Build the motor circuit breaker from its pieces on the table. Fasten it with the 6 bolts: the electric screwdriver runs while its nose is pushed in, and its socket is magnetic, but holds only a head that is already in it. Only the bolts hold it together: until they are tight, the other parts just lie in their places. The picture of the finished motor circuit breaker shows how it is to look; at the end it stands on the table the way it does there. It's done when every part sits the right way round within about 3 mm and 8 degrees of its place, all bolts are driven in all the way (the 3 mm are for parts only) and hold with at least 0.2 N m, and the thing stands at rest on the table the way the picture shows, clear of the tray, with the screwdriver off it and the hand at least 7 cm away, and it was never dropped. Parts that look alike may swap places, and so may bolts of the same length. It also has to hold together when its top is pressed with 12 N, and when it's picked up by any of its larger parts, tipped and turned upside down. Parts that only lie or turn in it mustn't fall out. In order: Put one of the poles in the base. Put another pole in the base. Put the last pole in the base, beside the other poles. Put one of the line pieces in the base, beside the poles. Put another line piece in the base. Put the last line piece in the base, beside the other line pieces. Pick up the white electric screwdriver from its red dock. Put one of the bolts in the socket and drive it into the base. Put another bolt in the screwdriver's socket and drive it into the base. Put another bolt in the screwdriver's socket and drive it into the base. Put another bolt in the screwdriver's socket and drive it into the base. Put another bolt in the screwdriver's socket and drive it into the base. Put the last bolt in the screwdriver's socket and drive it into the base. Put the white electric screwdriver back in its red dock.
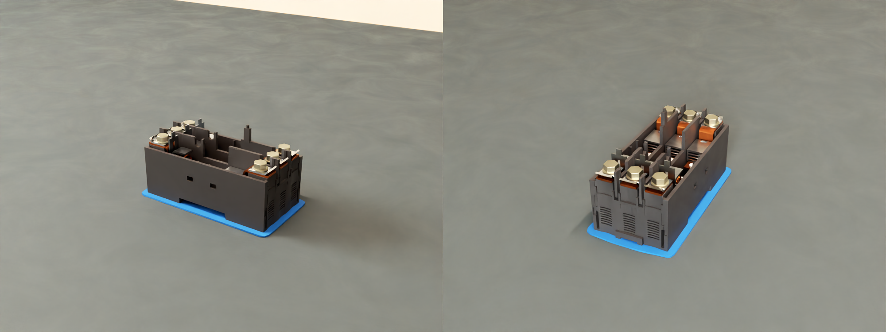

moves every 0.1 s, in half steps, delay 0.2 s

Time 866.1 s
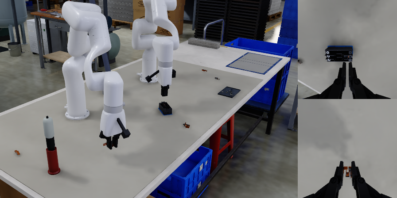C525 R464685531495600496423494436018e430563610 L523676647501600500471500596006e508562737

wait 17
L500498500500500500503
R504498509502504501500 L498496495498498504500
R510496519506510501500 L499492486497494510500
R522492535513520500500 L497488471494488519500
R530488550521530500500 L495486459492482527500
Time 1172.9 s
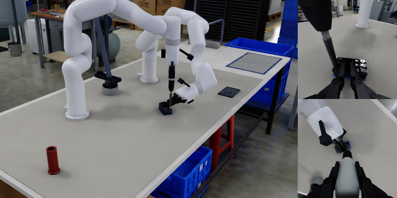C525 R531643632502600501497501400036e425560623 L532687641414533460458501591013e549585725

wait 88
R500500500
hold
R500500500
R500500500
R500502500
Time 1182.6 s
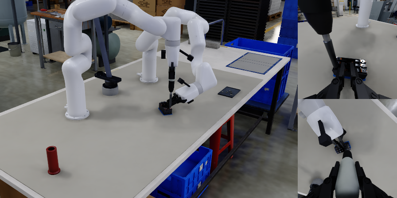C525 R531644632502600501497501400036e425560623 L532687641414533460458501591013e549585725

hold
R500502500
R500498500 L500500500
L500500500500500500500
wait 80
R500500500
R500504500
R500508500
R499512502
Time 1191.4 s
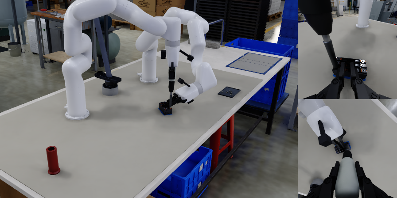C525 R531644632502600501497501400036e425560623 L532687641414533460458501591013e549585725

R499512502
R499512502
hold
R500512500
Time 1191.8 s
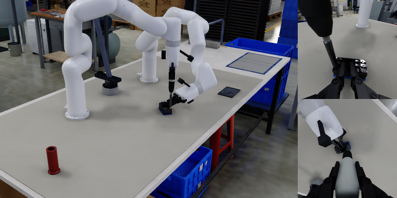C525 R531644632502600500497500400036e426560623 L532687641414533460458501591013e549585725

hold
R498512499
R497512501
hold
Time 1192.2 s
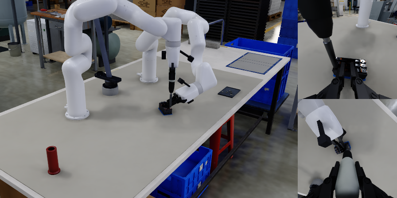C525 R532645632502600500497500400036e426560623 L532687641414533460458501591013e549585725

hold
R500512500
hold
R497514501
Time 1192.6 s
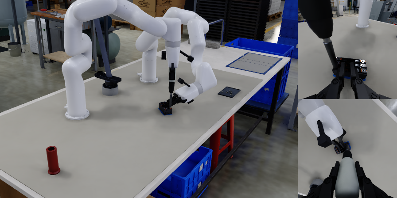C525 R532645632502600500497500400036e426560623 L532687641414533460458501591013e549585725

R497512501
hold
hold
R497514501
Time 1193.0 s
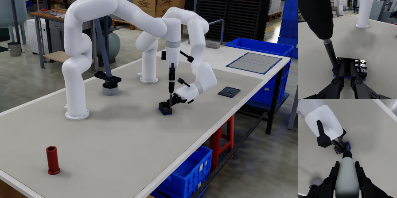C525 R532645632502600500497500400036e426560623 L532687641414533460458501591013e549585725

hold
hold
hold
R500512500
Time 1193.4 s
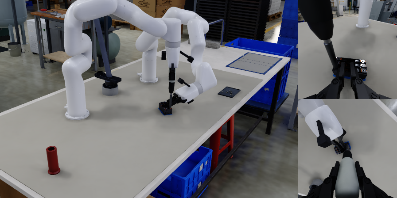C525 R532645632502600500497500400036e426560623 L532687641414533460458501591013e549585725

hold
hold
R497514501
hold
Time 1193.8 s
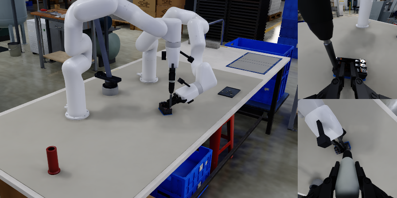C525 R532646632502600500497500400036e427561623 L532687641414533460458501591013e549585725

hold
hold
hold
hold
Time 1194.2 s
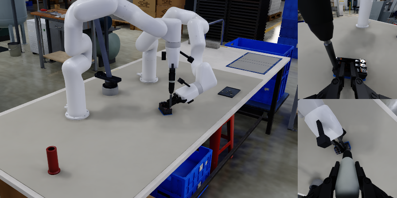C525 R532646632502600500497500400036e427560623 L532687641414533460458501591013e549585725

hold
hold
hold
hold
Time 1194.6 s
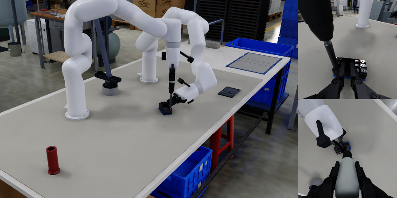C525 R532646632502600500497500400036e427560623 L532687641414533460458501591013e549585725

R498514499
hold
hold
hold
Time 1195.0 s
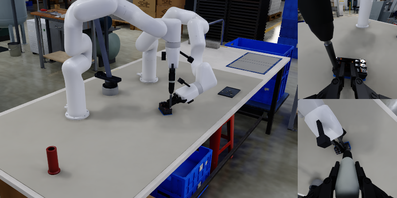C525 R532646632502600500497500400036e426560623 L532687641414533460458501591013e549585725

hold
hold
hold
hold
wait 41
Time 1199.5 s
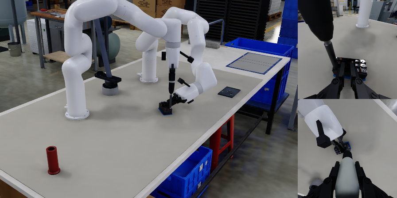C525 R532646632502600500497500400036e426560623 L532687641414533460458501591013e549585725

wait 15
L500502500
R497512501
R497510501
R497506501 L500504500
R497502501
R498496499
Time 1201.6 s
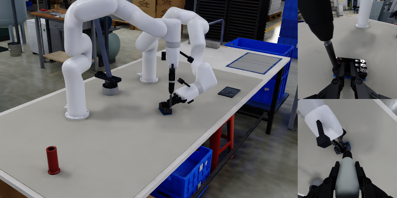C525 R532646632502600500497500400036e426560623 L532687641414533460458501591013e549585725

R498490499
R498480499
R500466500
R502462501499500502500
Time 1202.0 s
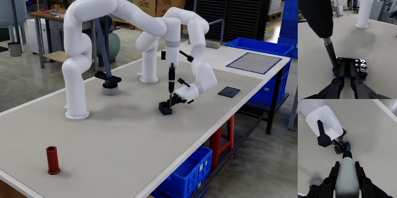C525 R531645632503600501497501400036e425560623 L532687641414533460458501591013e549585725

R502474501
R502482501
hold
hold
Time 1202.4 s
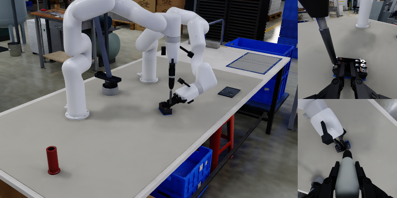C525 R531639632502600500497500400036e425560624 L532687641414533460458501591013e549585725

hold
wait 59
L499502502
L499500502
L504492502
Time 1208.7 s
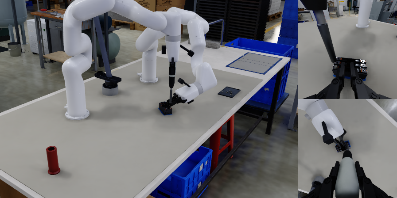C525 R531638632502600500497500400036e425560624 L532687641414533460458501591013e549585725

L507484504
L518476510500500496500
L529474518501502494500
L545474527502504488500
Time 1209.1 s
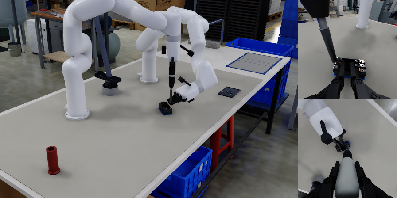C525 R531638632502600500497500400036e425560624 L533684642415534460458501591013e549584726

L558476536503506481500
R502496501500504500500 L571478545504508475500
R503494504500508500500 L581486553505510469500
R506490510500516500500 L579492556505512466500
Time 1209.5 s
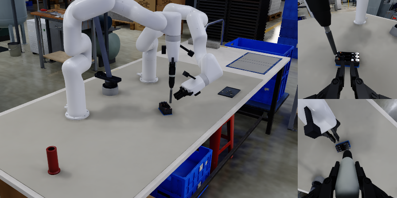C525 R531638632502600500496500400036e425560624 L544679649418544464461504592013e546579730

R509486516500526500500 L584494559507512463500
R513484523500538500500 L585498562507512463500
R516482525500548500500 L584496559507514463500
R521482529500558500500 L588498561507512463500
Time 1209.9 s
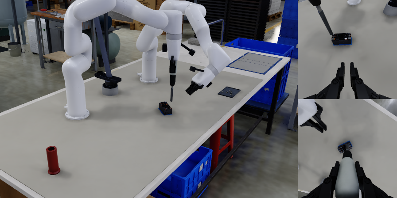C525 R533636635502600500481500402036e426560624 L561677661430565472470509595013e542574735

R523480533498562499500 L587498558507512463500
R522484535500562500500 L585502557507512463500
R521486532500560500500 L585504557508512461500
R521488525500554500500 L587506558508512461500
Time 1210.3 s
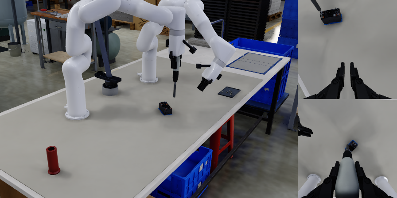C525 R537632641502600499441500419036e430562624 L580677674448583480482511598013e538570738

R515490522500544500500 L587506558507512463500
R511492517500532500500 L586508560507512463500
R507494513500522500500 L589512562506512460500
R503498506500512500500 L589512558505512462500
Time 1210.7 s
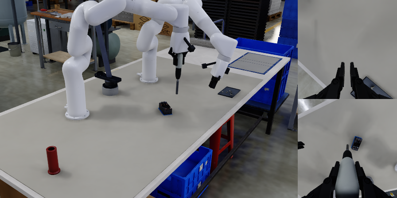C525 R541630647501600498416500446036e436564624 L599678687471595488493510599013e536568741

L587514558507510463500
L586516556507510463500
L580516550506510464500
L573518546505510466500e510508494
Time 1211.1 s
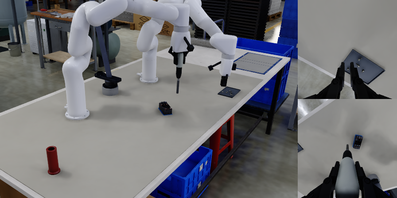C525 R542630648501600498412500453036e437564624 L618681700498600494504507600013e536568743

L560516541504508472500
L541514529504506480500
L527510521503502486500
L515506510500502491500
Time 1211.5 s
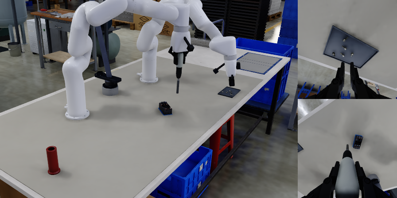C525 R542630648501600498412500453036e437564624 L633684709519598496512502599013e538569742

hold
L502500501
hold
hold
